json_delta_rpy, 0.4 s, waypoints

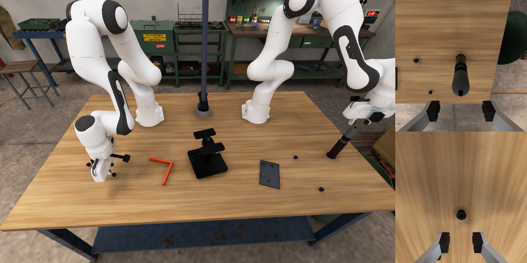R 483 -477 65, 0 0 -100, 100 1 0, 32. L 412 682 248, 0 0 -100, 0 100 0, 60. Camera 991 -105 770, -72 5 -69, 6 100 1

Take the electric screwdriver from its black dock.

{"left": {"position": {"x": -0.6, "y": -0.6, "z": -54.4}, "rotation": {"roll": 0.1, "pitch": 0.0, "yaw": 0.0}}}
